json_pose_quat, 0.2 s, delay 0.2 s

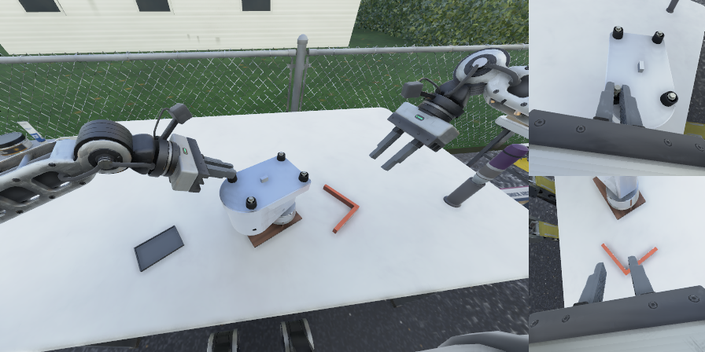R 415 -331 223, -6 50 -87, 99 11 0, 34. L 420 38 222, 31 -74 -60, -94 -34 -8, 11. Base. Head -7 45. Camera 121 -9 497, 70 -8 -71, -12 -99 0
{"right": {"position": [0.415, -0.331, 0.223], "rotation": [0.194, -0.645, -0.719, -0.171], "gripper": 0.034}, "left": {"position": [0.420, 0.038, 0.222], "rotation": [0.229, 0.722, -0.528, 0.385], "gripper": 0.011}, "base": [0.000, 0.000, 0.000], "head": [-0.118, 0.786]}

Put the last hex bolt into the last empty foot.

{"left": {"position": [0.419, 0.041, 0.221], "rotation": [0.266, 0.692, -0.509, 0.437], "gripper": 0.000}, "head": [-0.116, 0.788]}
